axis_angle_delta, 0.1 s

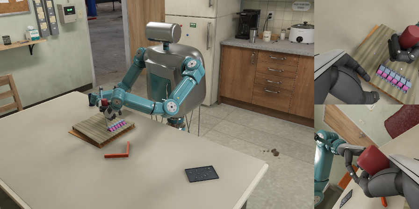R 475 -43 187, -50 87 -2, 86 50 -8, 0, tips 34 65 102, 20 38 67, 5 38 66. L 511 34 178, -66 -34 -68, -74 44 50, 14, tips 15 -26 124, 15 -68 125, 7 -44 74. Base. Camera 1218 1248 899, -58 -69 -43, -76 65 -3

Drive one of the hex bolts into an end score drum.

right position: 0.0 0.5 0.1; rotation: -0.80 -0.59 -0.10 0.4; thumb: -0.1 0.2 -0.1; index: 0.2 0.8 -1.0; middle: 0.1 0.8 -0.8
left position: 0.0 0.1 0.0; rotation: -0.90 -0.39 0.18 0.1; gripper: 1.4; thumb: 0.0 0.0 0.0; index: 0.0 0.0 0.0; middle: 0.0 0.0 0.0
base: 0.1 -0.5 0.0
